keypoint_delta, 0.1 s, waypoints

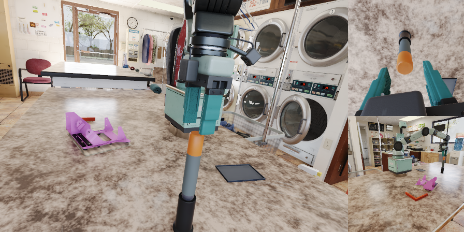R 58 111 353, 0 100 0, -41 0 91, 54. Camera 371, 3 28 96, 99 -10 0

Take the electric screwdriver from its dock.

R500510501500500499500501499
